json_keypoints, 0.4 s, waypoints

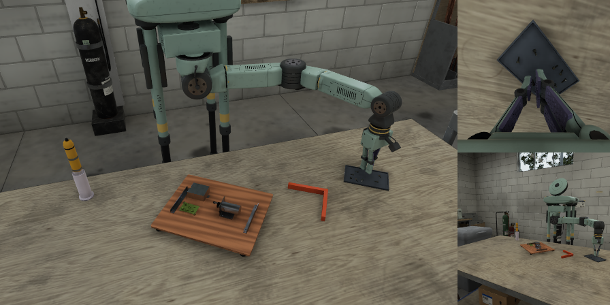R 625 521 39, 0 0 -100, 20 -98 0, 7. Base. Camera 1392 -207 779, -78 22 -58, 28 96 -1
{"arm": {"points": [624.7, 520.8, 159.4, 622.0, 534.1, 39.4, 627.4, 508.1, 39.3]}, "base": [0.0, 0.0, 0.000]}

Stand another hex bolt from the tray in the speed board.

{"arm": {"points": [649.0, 461.6, 189.4, 646.4, 475.3, 69.4, 651.7, 448.4, 69.3]}, "base": [0.5, 0.0, 0.000]}
